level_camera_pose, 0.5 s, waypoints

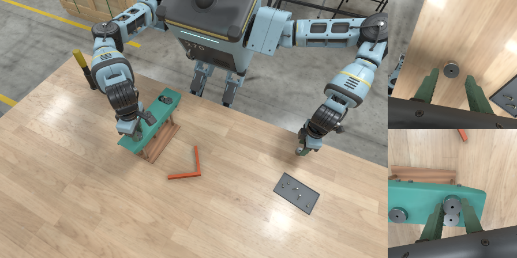R -216 705 438, -1 100 -1, -22 -1 -97, 30. L 422 850 454, 0 100 0, -22 0 -98, 46. Base. Camera 901, -2 84 54, 100 2 0
R446676359499600499478499403030 L605713364500600500478500402046 B500500500

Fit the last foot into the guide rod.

R446677359499600500478499403015
